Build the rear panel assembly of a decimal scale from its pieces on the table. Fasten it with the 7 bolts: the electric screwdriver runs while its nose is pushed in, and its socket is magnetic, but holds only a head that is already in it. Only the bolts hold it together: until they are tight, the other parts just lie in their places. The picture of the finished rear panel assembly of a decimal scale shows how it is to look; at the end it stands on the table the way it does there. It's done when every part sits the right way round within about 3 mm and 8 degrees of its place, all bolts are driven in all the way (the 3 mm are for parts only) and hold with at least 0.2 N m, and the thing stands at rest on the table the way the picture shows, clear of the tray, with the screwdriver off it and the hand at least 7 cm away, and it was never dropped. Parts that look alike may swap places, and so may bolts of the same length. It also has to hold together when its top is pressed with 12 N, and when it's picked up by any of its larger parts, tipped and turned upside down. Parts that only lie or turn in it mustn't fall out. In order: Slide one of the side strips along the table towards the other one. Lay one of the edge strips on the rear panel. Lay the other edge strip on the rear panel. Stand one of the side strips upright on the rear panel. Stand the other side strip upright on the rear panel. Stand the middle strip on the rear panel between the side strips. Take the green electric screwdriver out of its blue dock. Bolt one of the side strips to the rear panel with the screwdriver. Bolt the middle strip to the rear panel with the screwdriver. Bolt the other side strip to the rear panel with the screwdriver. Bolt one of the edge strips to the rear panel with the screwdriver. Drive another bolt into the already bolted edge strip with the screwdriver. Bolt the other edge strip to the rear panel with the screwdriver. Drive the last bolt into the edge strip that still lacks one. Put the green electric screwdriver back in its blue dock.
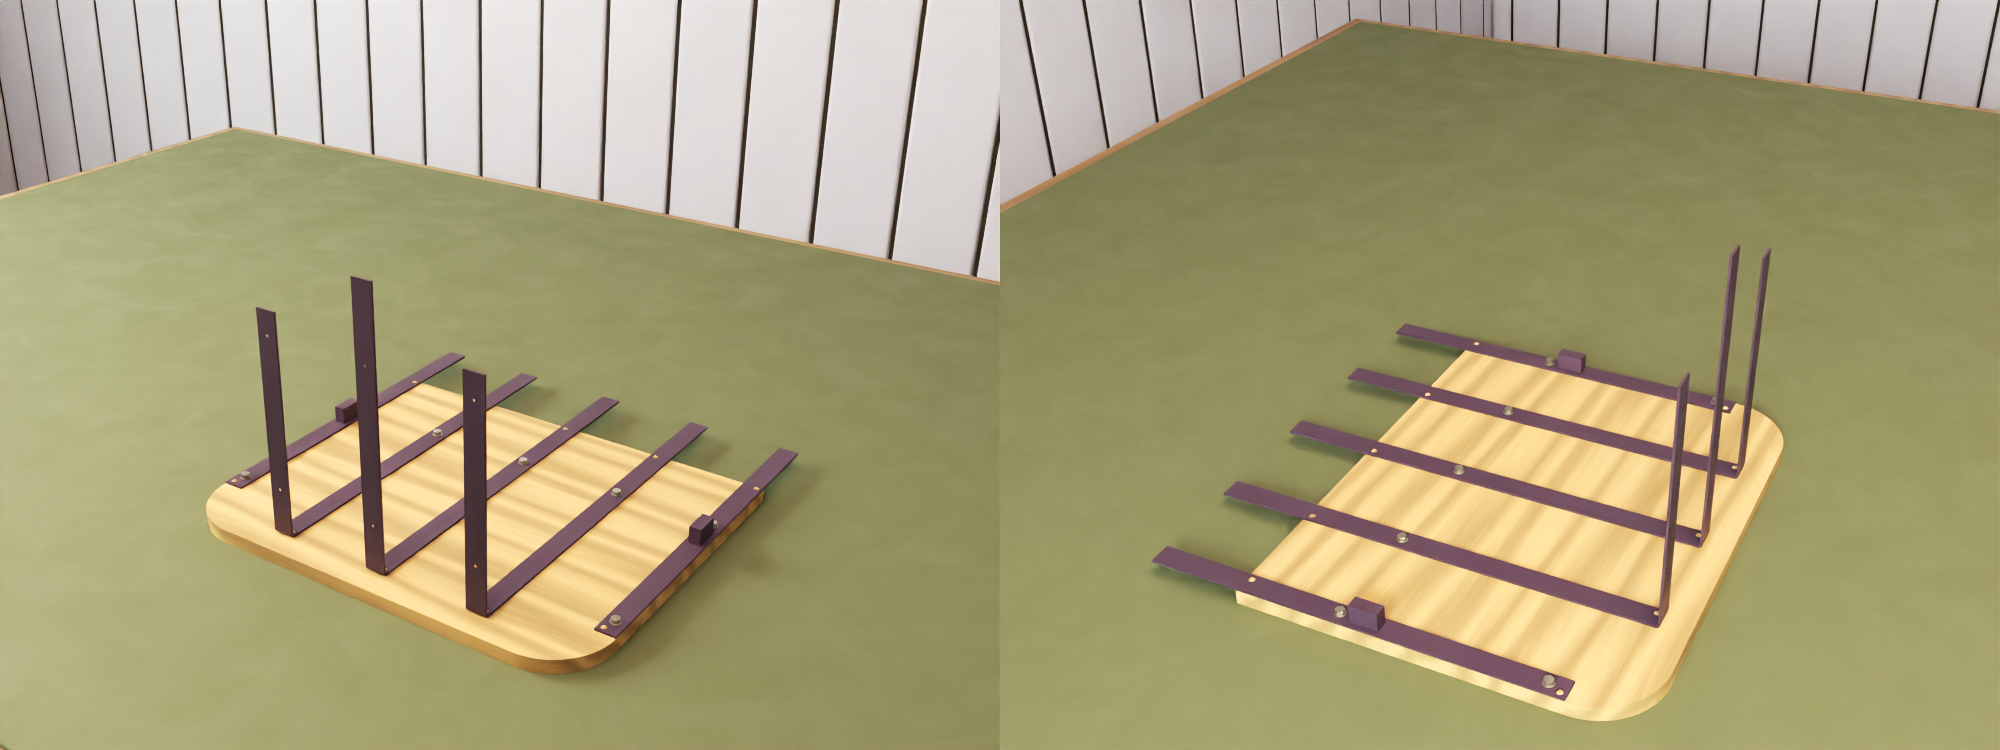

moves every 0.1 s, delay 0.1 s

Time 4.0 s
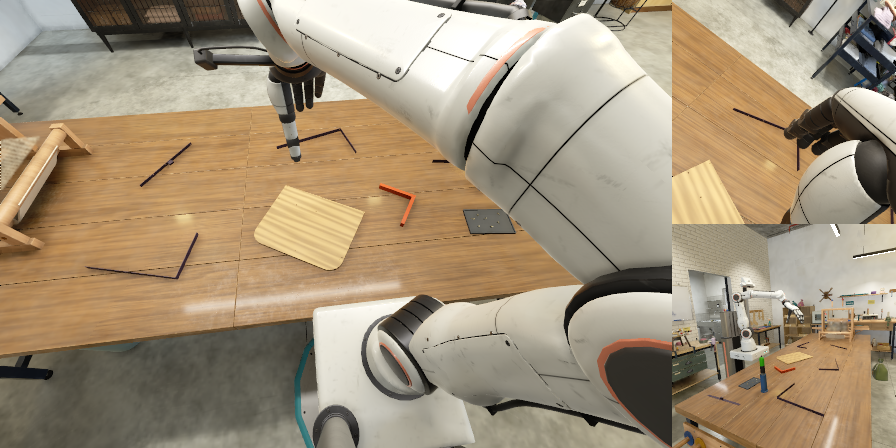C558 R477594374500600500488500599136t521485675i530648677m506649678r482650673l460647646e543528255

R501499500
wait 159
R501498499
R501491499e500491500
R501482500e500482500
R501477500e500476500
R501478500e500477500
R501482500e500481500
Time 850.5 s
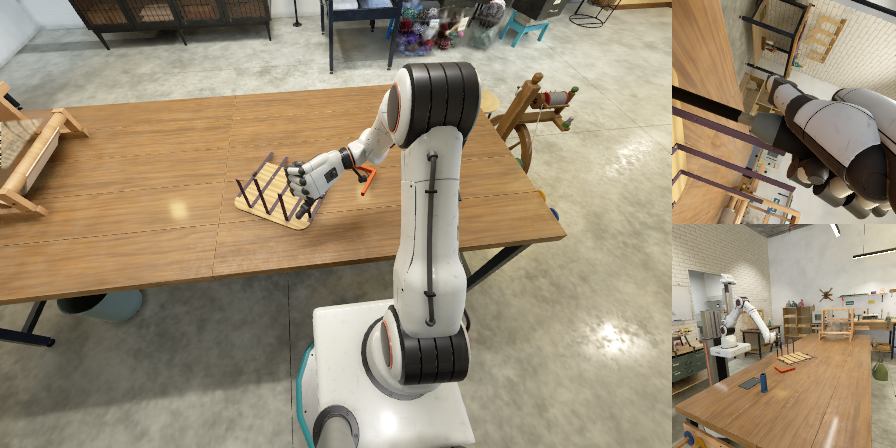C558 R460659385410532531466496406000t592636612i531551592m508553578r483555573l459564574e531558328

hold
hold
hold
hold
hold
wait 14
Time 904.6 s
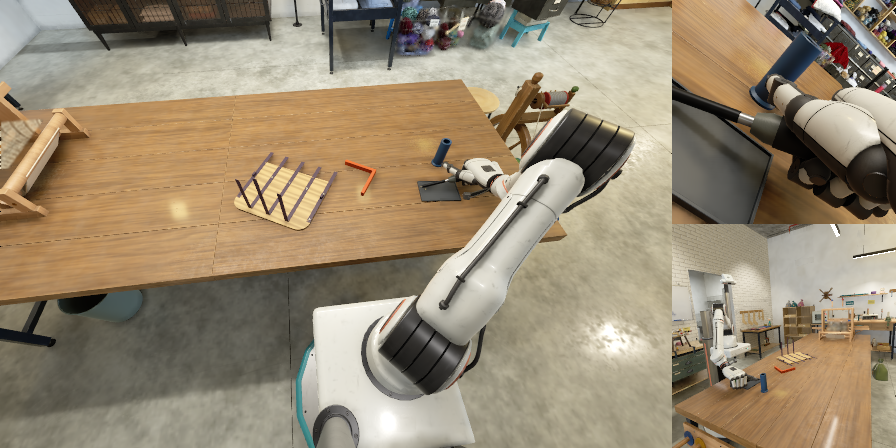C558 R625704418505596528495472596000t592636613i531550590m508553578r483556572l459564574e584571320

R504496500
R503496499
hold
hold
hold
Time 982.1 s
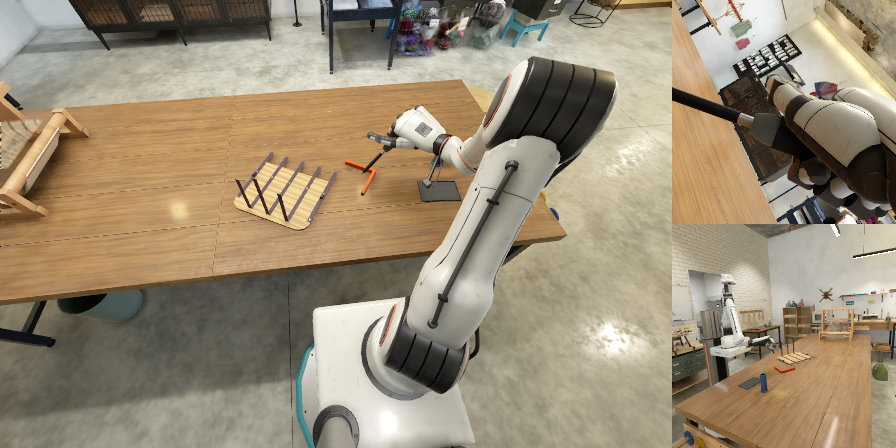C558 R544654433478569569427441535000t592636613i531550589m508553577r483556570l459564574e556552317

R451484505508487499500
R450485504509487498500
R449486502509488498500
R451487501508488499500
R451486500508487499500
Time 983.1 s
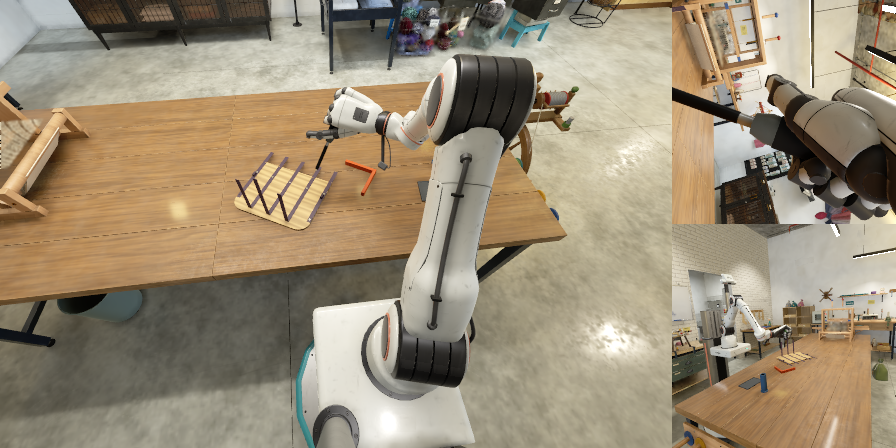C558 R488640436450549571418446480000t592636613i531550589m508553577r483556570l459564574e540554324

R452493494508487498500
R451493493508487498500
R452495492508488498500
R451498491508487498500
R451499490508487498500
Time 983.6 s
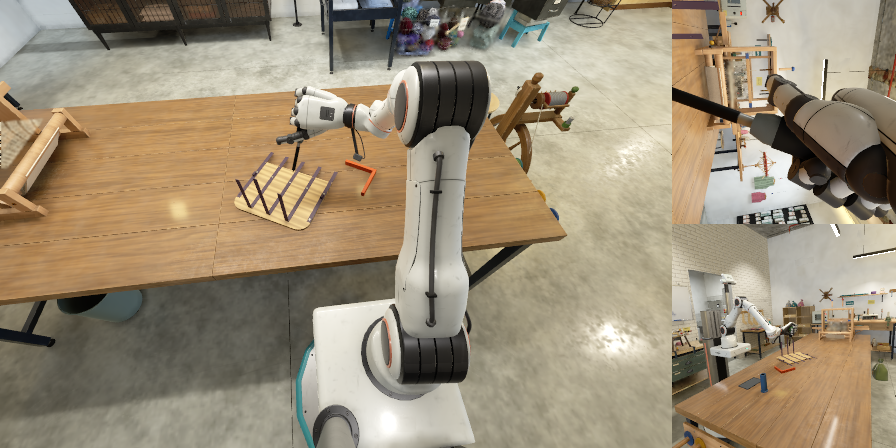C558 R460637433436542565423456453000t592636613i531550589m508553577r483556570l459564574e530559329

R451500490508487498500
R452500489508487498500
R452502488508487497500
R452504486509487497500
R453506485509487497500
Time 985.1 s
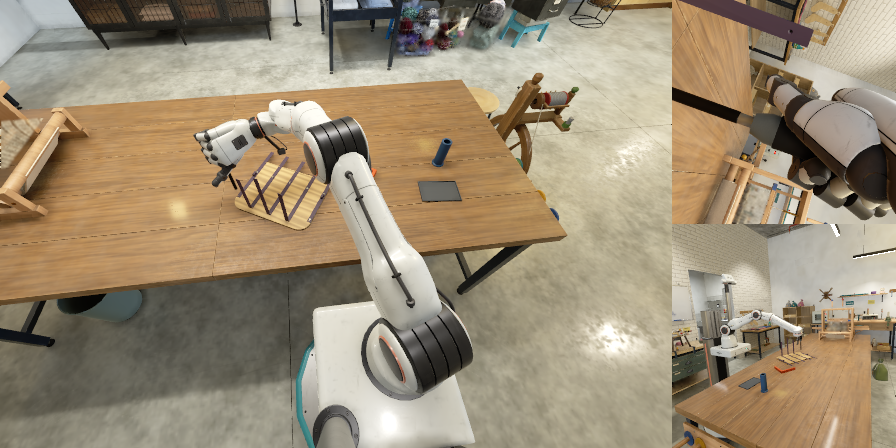C558 R393656413410531530466494406000t592636613i531550589m508553578r483556570l459564574e500589341

hold
R502500499500500499500
hold
hold
hold
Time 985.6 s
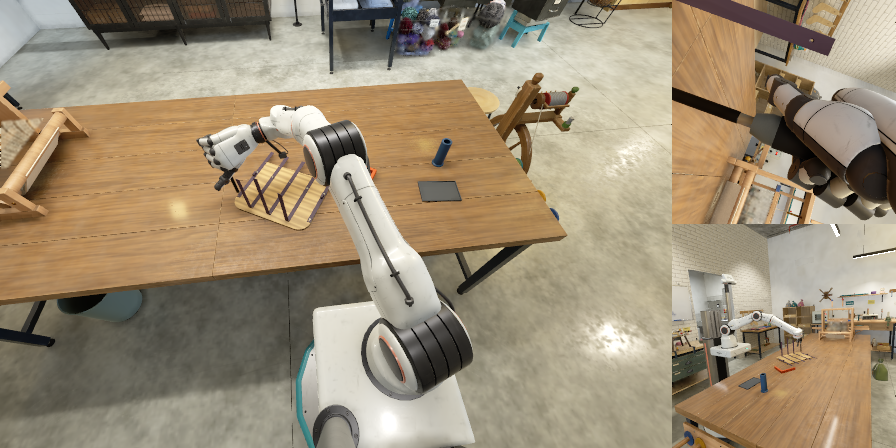C558 R393659413410531531466494406000t592636613i531550589m508553578r483556570l459564574e500590341

R501498499500500499500
hold
hold
hold
hold
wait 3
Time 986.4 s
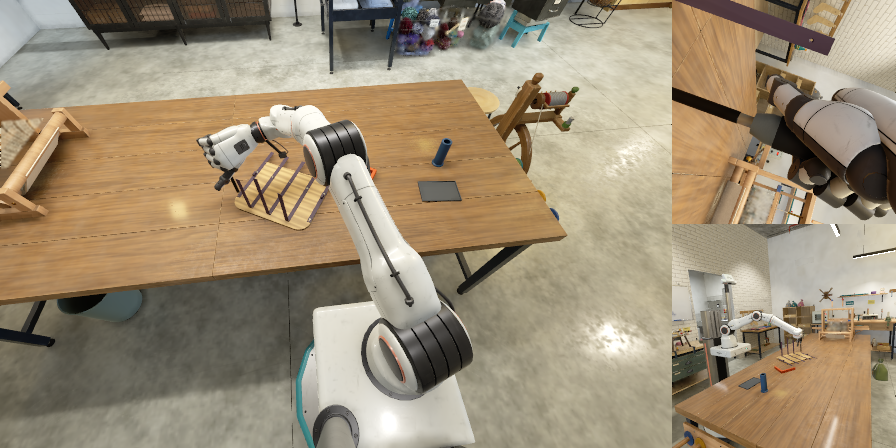C558 R393659413410532531466494406000t592636613i531550589m508553578r483556570l459564574e500590341

hold
hold
hold
hold
hold
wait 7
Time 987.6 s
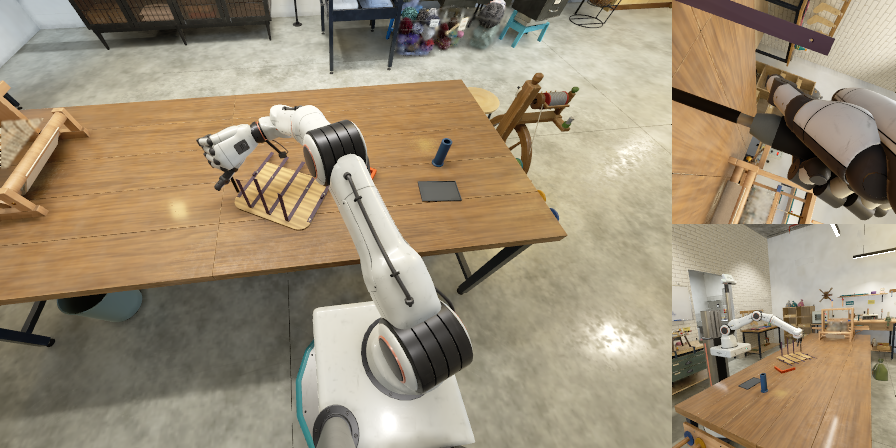C558 R393659413410532531466494406000t592636613i531550589m508553578r483556570l459564574e500590341

hold
hold
hold
hold
hold
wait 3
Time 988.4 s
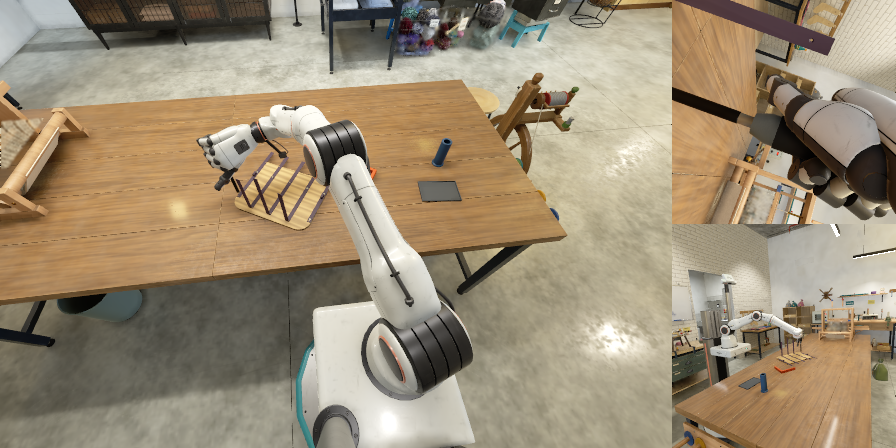C558 R393659413410532531466494406000t592636613i531550589m508553578r483556570l459564574e500590341

hold
hold
hold
hold
hold
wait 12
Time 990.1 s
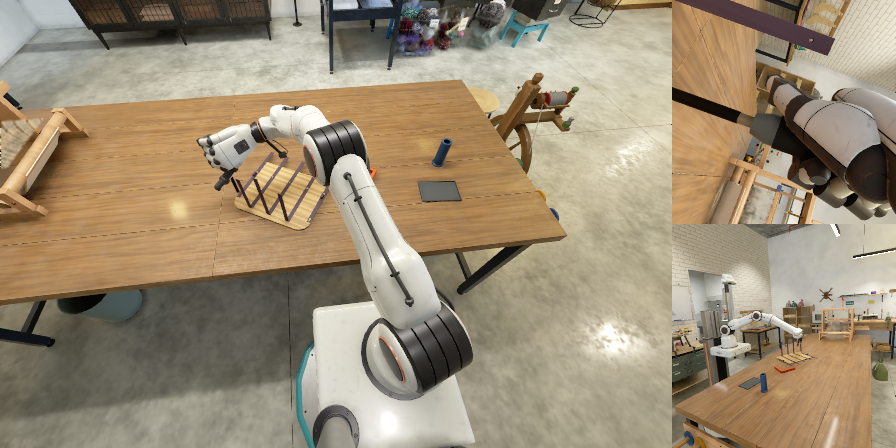C558 R393659413410532531466494406000t592636613i531550589m508553578r483556570l459564574e500590341

hold
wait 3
R501499499
R502502500
R502504500
R502504499
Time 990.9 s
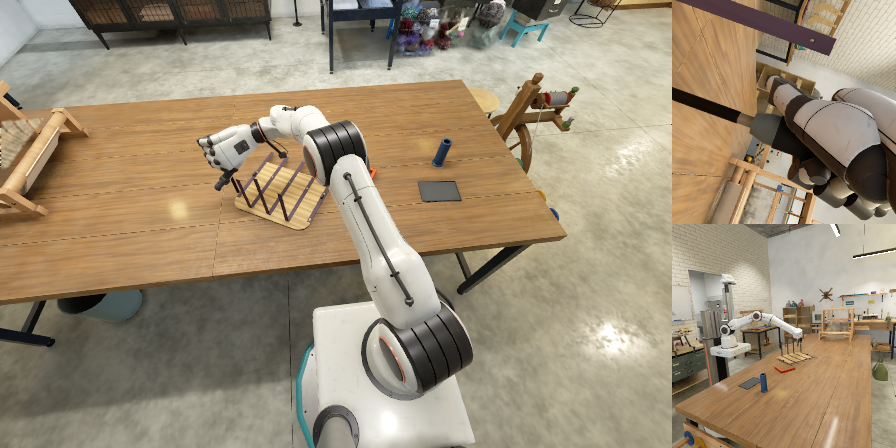C558 R393660413410532531466495406000t592636613i531550589m508553578r483556570l459564574e500591341

R501502499
hold
hold
hold
hold
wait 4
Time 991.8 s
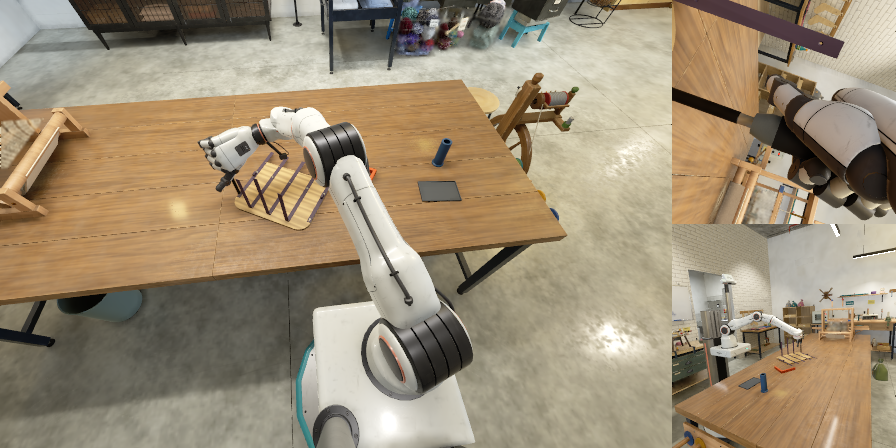C558 R393661413410532531466494406000t592636613i531550589m508553577r483556570l459564574e500591342

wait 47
R501497499
R501495498
hold
R501497499
R501500499
R501501499
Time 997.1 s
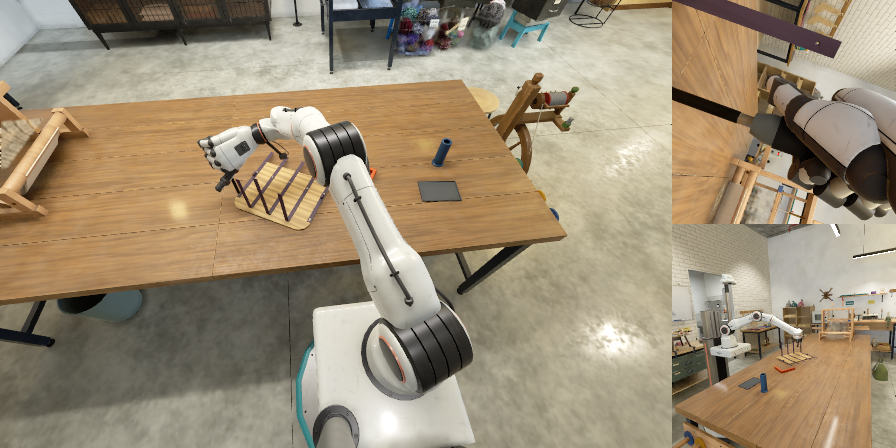C558 R393660413410532531466495406000t592636613i531550589m508553578r483556570l459564574e500591341

R502501499
hold
hold
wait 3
R501499499
R500501499
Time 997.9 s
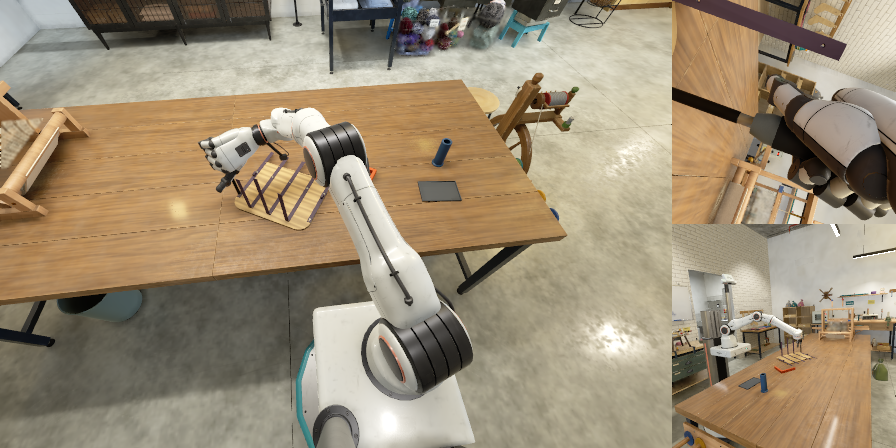C558 R393661413410532531466494406000t592636613i531550589m508553578r483556570l459564574e500591342

R500503500
R500503501
R500504500
R500504499
R501504499
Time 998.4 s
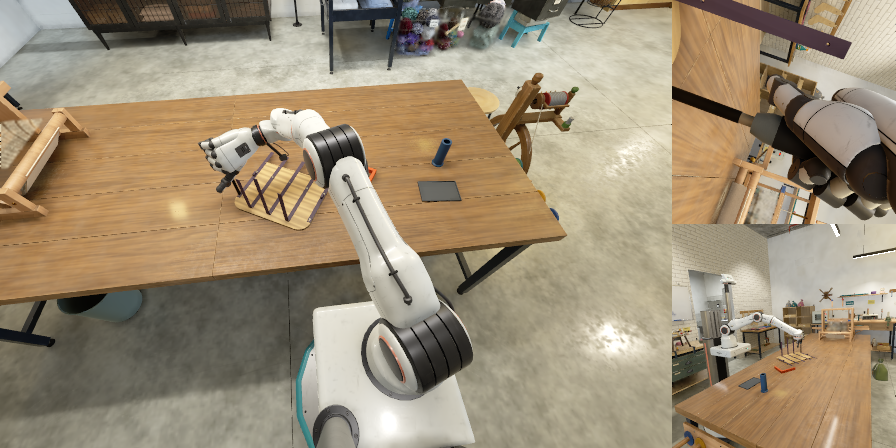C558 R393663414411533530466494406000t592636613i531550589m508553577r483556570l459564574e499593342

hold
R501503499501501501500
hold
hold
hold
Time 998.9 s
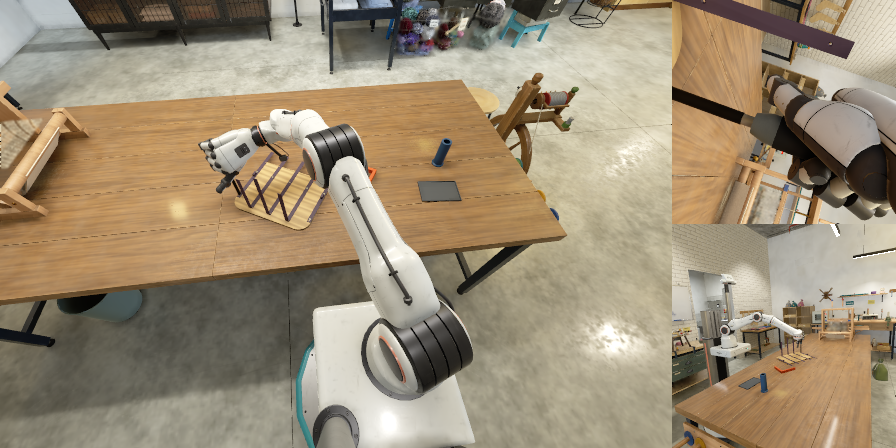C558 R393663414411534531465494407000t592636613i531550589m508553577r483556570l459564574e499592342

hold
hold
R501502498
hold
hold
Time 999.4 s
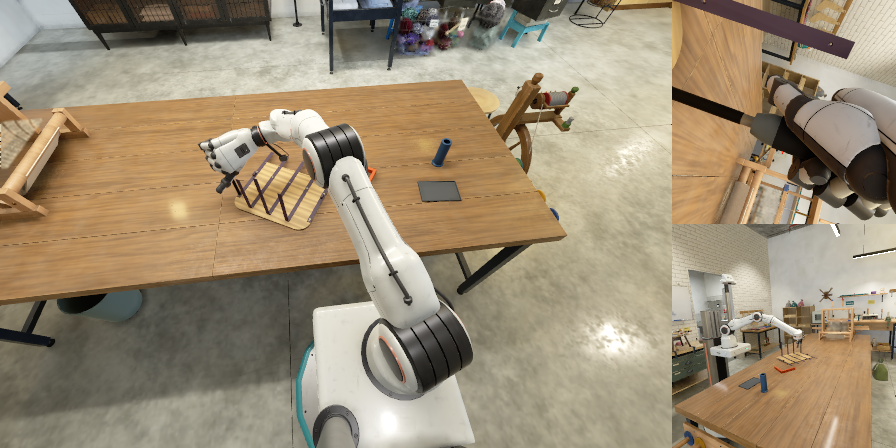C558 R393663414411534531465494407000t592636613i531550589m508553577r483556570l459564574e499592342

R501503499
hold
hold
hold
R502502499501501502500
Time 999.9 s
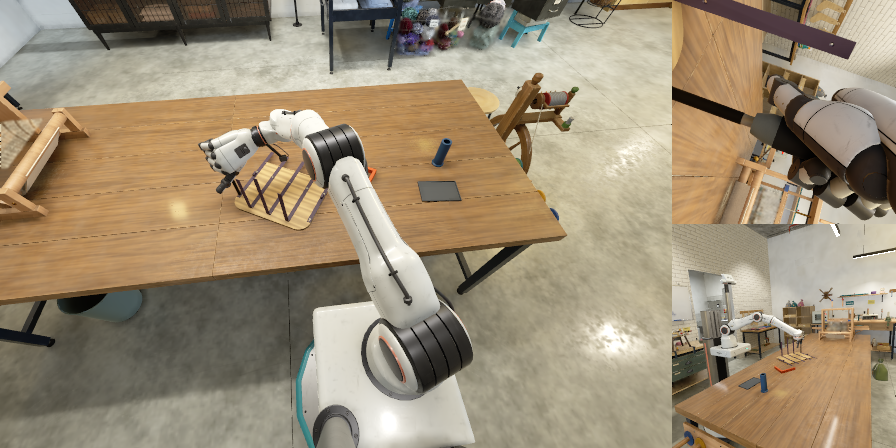C558 R393663414411534531465494407000t592636613i531550589m508553577r483556570l459564574e499592342

hold
hold
R501503499
hold
hold
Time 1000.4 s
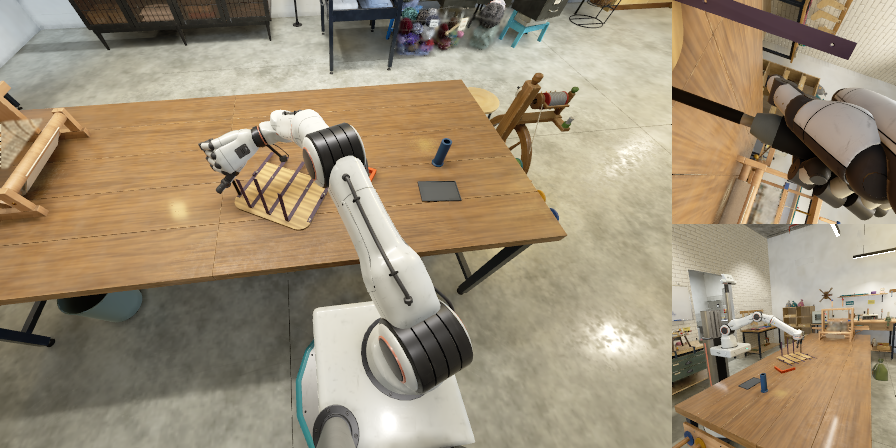C558 R393664414412534532464494407000t592636613i531550589m508553577r483556570l459564574e499592342

R501503498
hold
R501503499
hold
hold
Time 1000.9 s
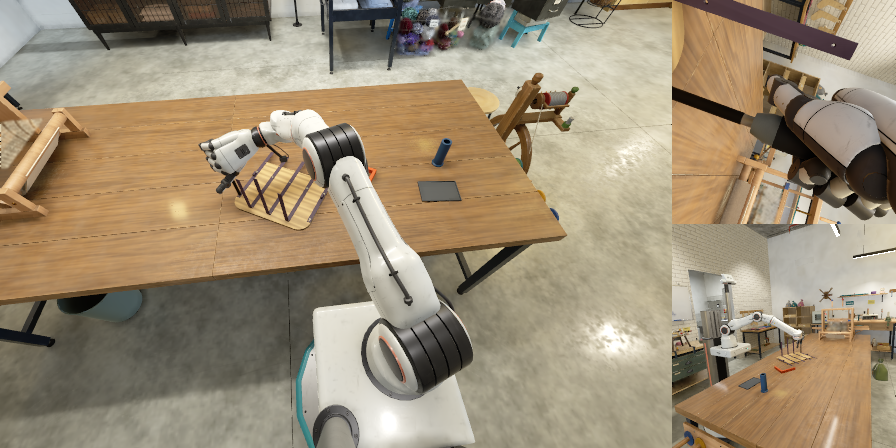C558 R393664414412534532464494407000t592636613i531550589m508553577r483556570l459564574e499592342

hold
R501503499501501501500
hold
R501502498501500502500
hold
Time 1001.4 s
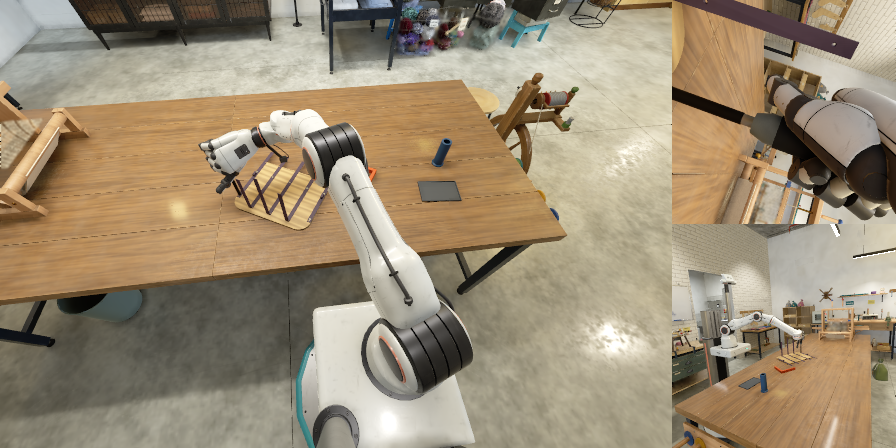C558 R393664414412534533463494407000t592636613i531550589m508553578r483556570l459564574e499591342

hold
hold
R501502499
hold
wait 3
R501502499501501502500
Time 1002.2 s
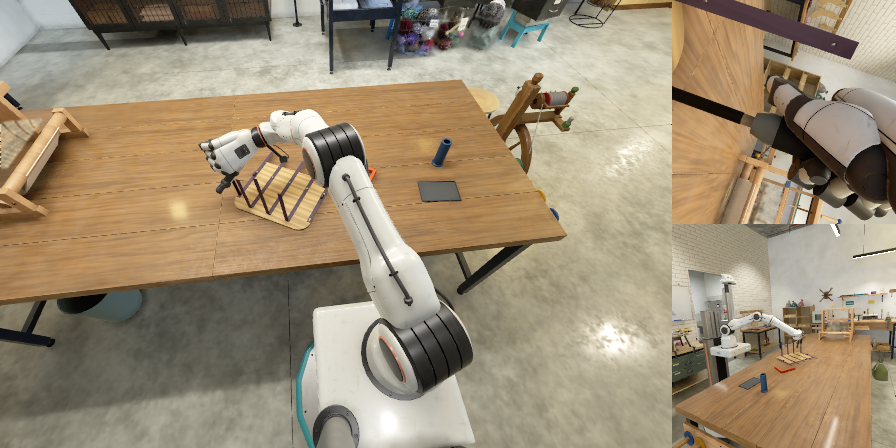C558 R393664414412534533463494407000t592636613i531550589m507553578r483556570l459564574e499591342

hold
hold
hold
hold
hold
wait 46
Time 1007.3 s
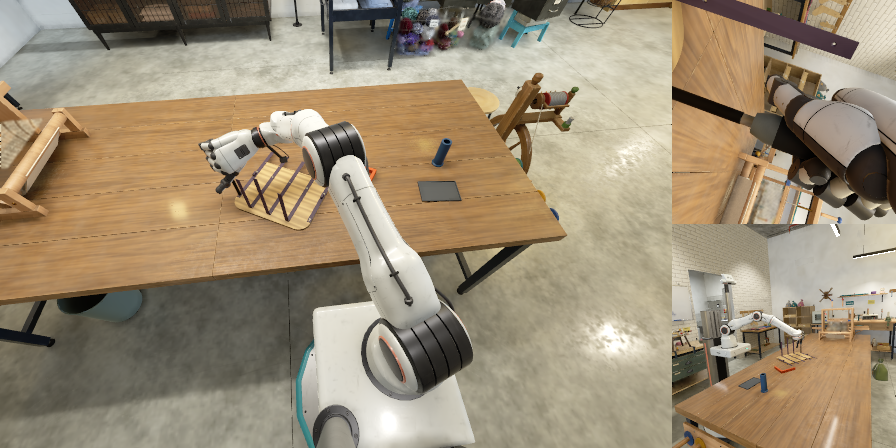C558 R393664414412534534462494408000t592636613i531550589m507553578r483556570l459564574e499591341

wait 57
R503502499500500502500
R506498501499500504500
R509495503497500507500
R513497507493500511500
R516497510491500514500
R518499511491499514500
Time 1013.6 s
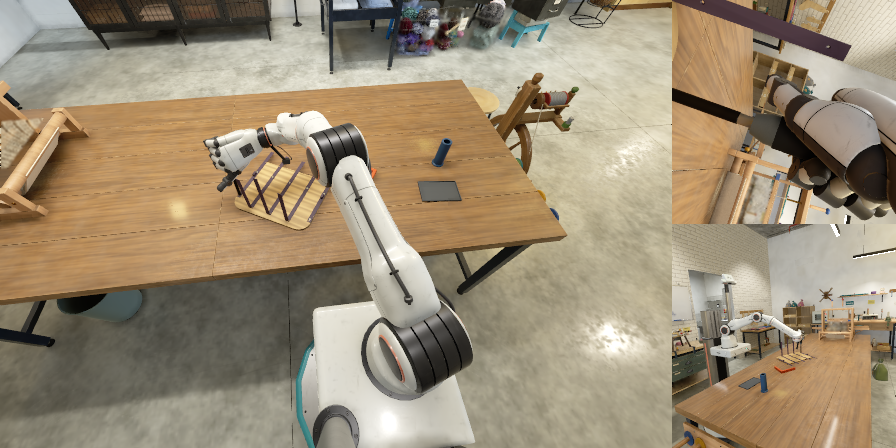C558 R397662417409527532462483409000t592636613i531550589m508553578r483556570l459564574e502597345

R517500511491500514500
R515501509491500513500
R512500507493500510500
R506496503496500506500
R502489500499500503500
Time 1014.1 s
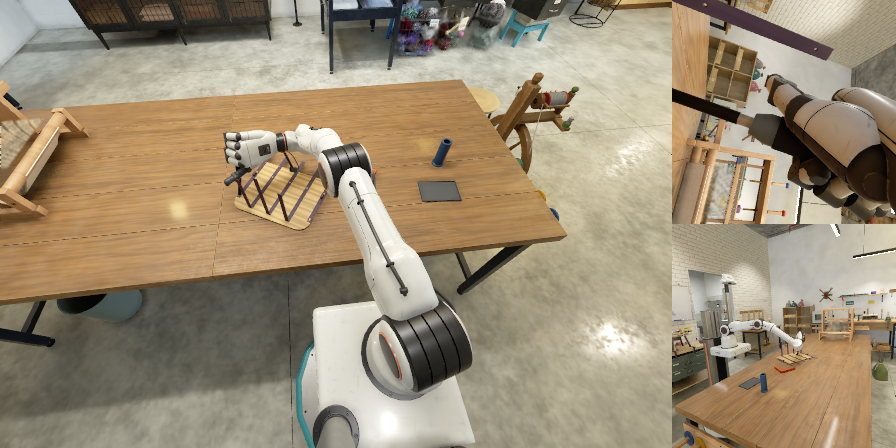C558 R404662422405513530468464412000t592636613i531550589m508553577r483556570l459564574e505610349

R502482499
R509480500500502500500
R526481504500505499500
R541484506501508498500
R549486507501510498500
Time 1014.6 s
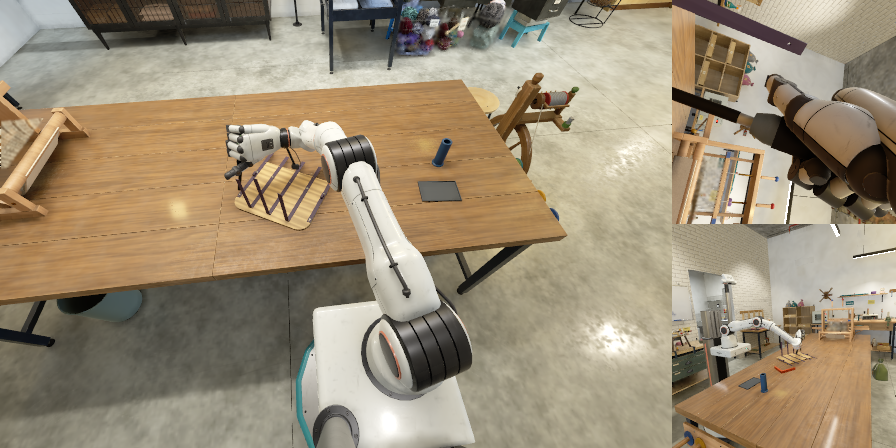C558 R411654423407511535464464414000t592636613i531550589m508553577r483556570l459564574e511596347

R550489506501510497500
R551491507501510496500
R552490508501510496500
R551490509500510497500
R550491509500510497500
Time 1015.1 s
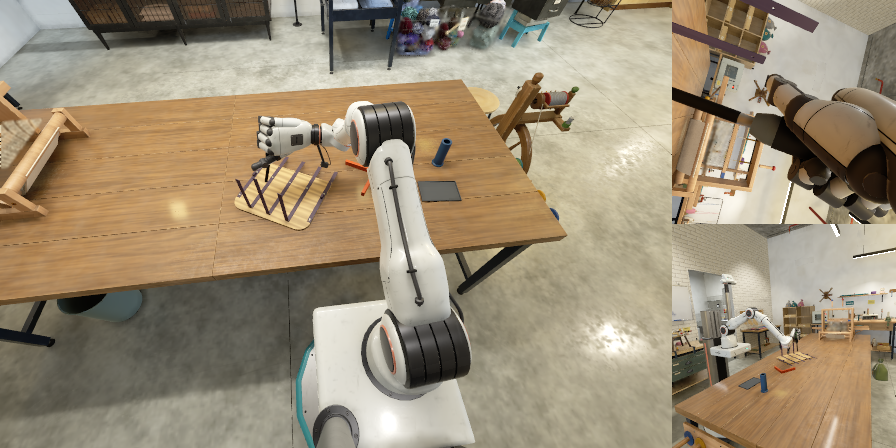C558 R439648428416514553446468422000t592636613i531550589m508553577r483556570l459564574e524578343

R551491509500511496500
R550490509500511496500
R550490510500511497500
R551491510500511496500
R551490510500511496500
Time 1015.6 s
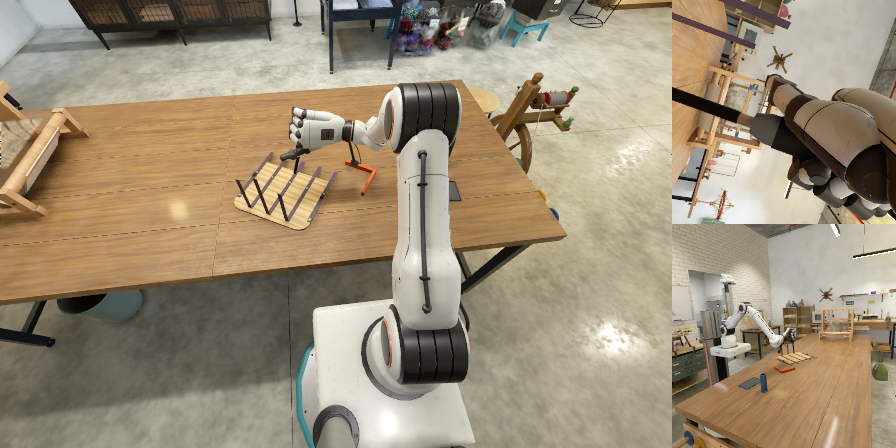C558 R467644434429517569430472435000t592636613i531550589m508553577r483556570l459564574e536567336

R552489510500511496500
R551491510500511497500
R551492510499511497500
R549492510499511496500
R549491510499512496500
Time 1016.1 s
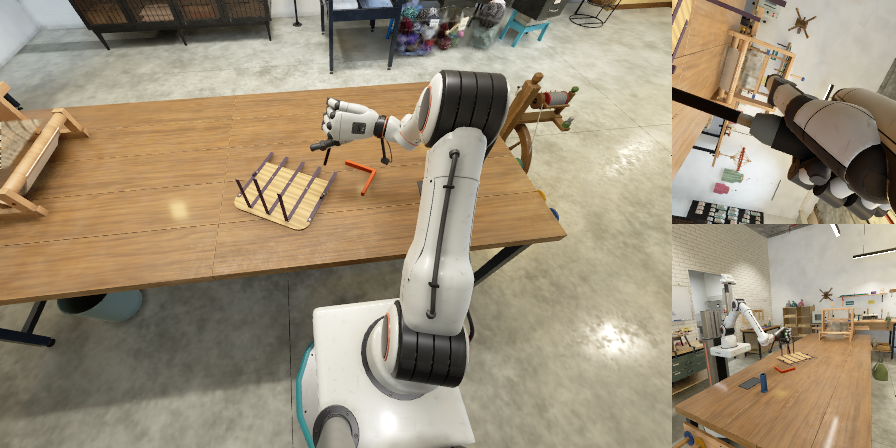C558 R496640441446520582417476450000t592636613i531550589m508553577r483556570l459564574e546561330

R550490509499512497500
R551490509499512497500
R550490510499512496500
R549491510498511496500
R549491510498511497500
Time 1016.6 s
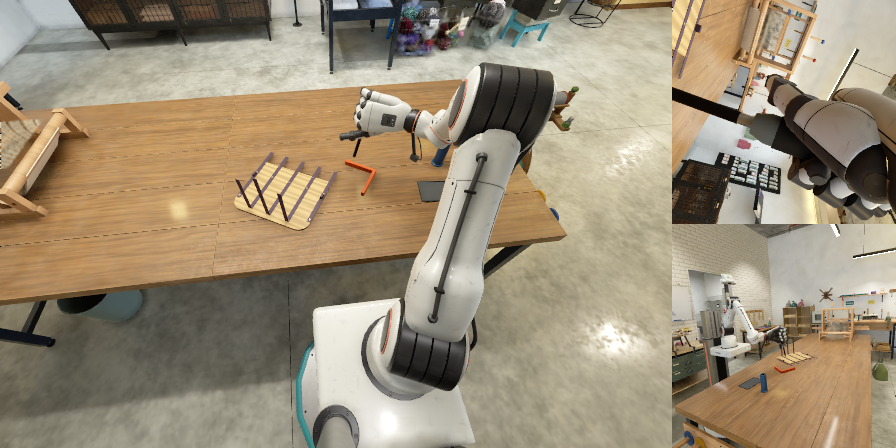C558 R524636447465523591407481469000t592636613i531550589m508553577r483556570l459564574e554557324

R550491510499512497500
R549492510499512497500
R548493511498512497500
R550493511498512497500
R550491509498512497500
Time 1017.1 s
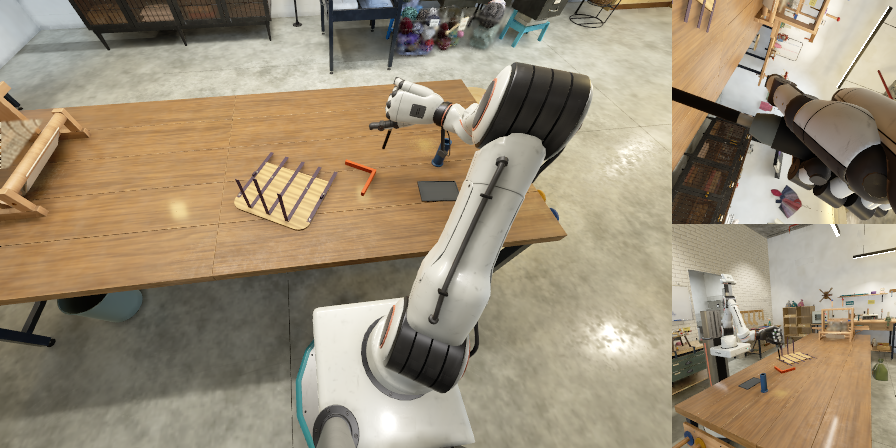C558 R552633453485526595402485489000t592636613i531550589m508553577r483556570l459564574e560556320

R551489509498512497500
R550489508498512497500
R550491508497512498500
R549492508497511498500
R549491510498511497500
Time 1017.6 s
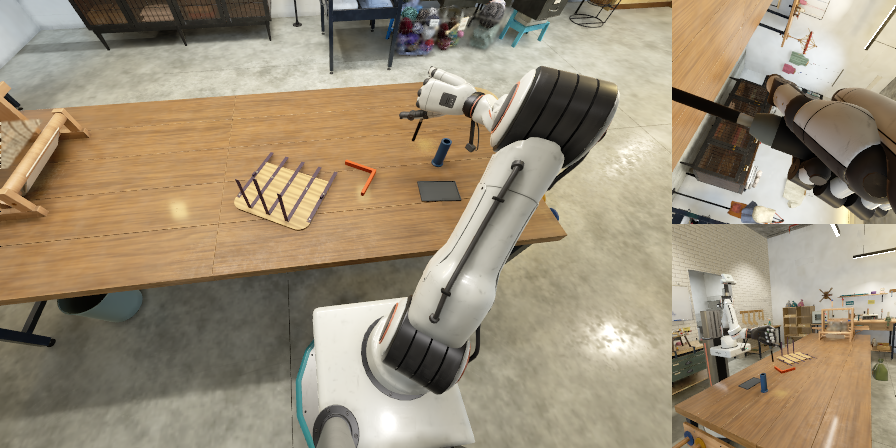C558 R581629458506529595401489510000t592636613i531550589m508553577r483556570l459564574e566557318

R549491511498512497500
R547492510498512498500
R542495508498511498500
R535500507498509498500
R525507506498507499500
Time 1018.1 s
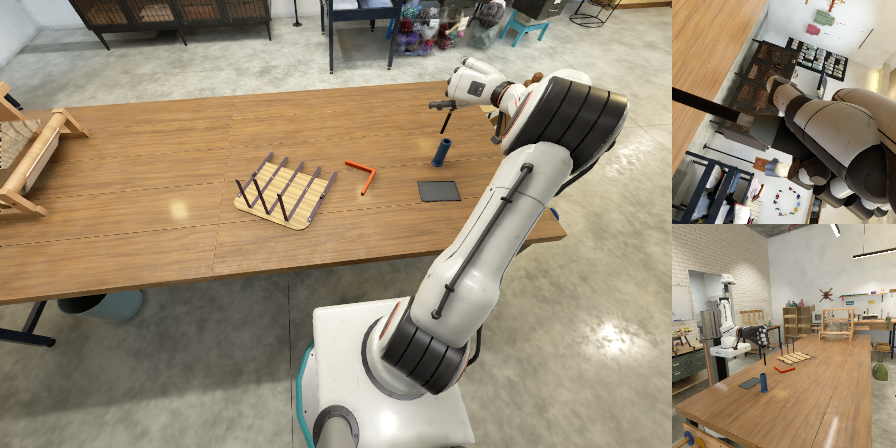C558 R607626463526532591404494529000t592636613i531550589m508553577r483556570l459564574e571560319

R514516503
R505519501500502499500
R501516500
R498510499
hold
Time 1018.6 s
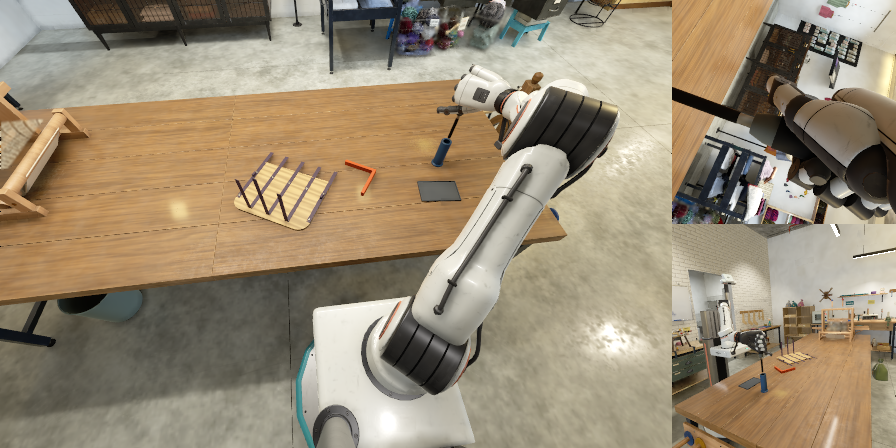C558 R614634465531532590406495534000t592636613i531550589m508553577r483556570l459564574e573565322

hold
hold
R499498499499500501500
hold
hold
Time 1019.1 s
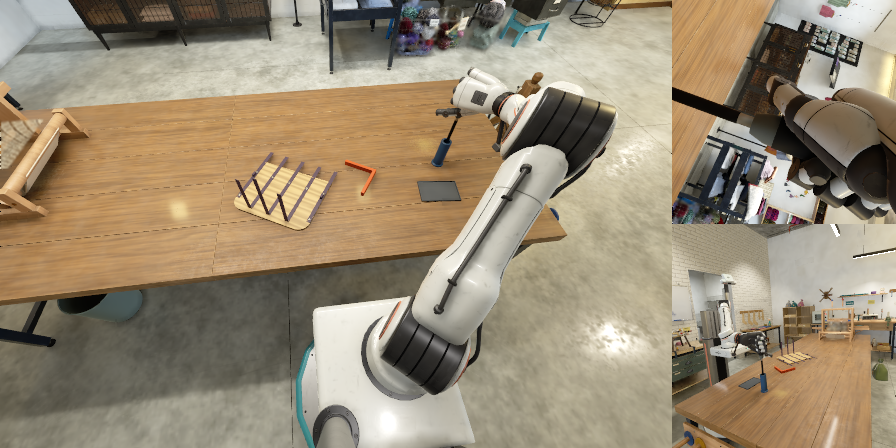C558 R613635465531532590406495534000t592636613i531550589m508553577r483556570l459564574e573565322

hold
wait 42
R499502498
R499508498
R499518498500500500500
R499528498
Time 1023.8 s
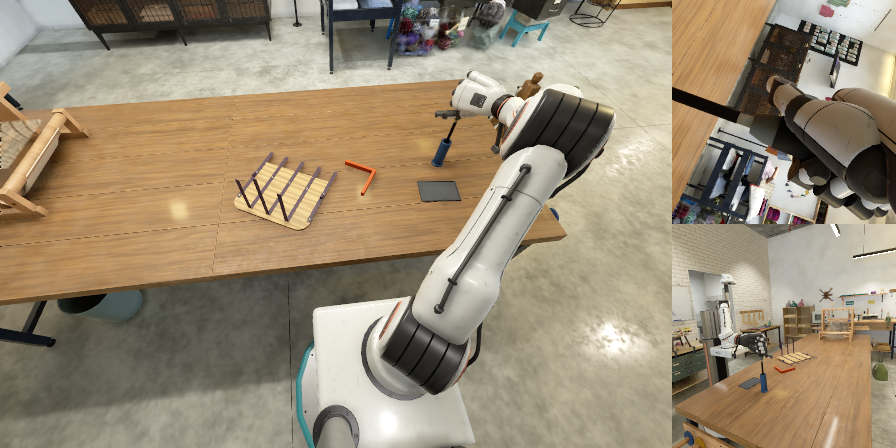C558 R613640465531532590406495534000t592636613i531550589m508553577r483556570l459564574e574566323

R499534498
R499536498
R499532498
R499527498
R499519499
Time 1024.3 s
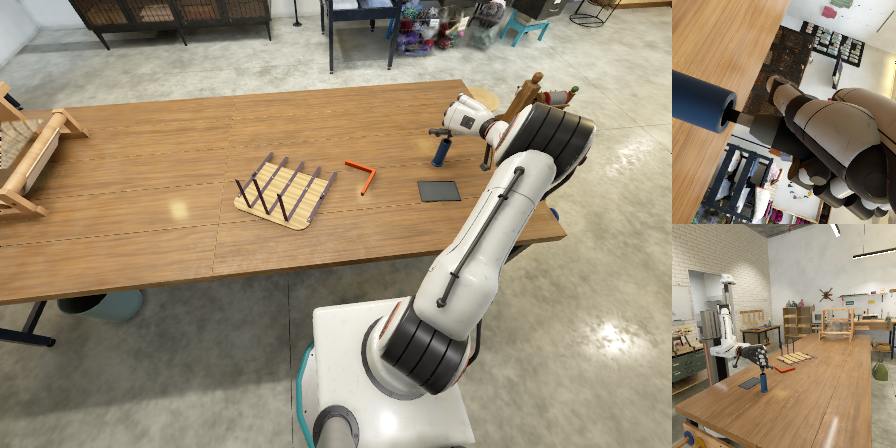C558 R613658464531532590406495534000t592636613i531550589m508553577r483556570l459564574e577575328

R499514499
R499509499
R499506499
R499502499
hold
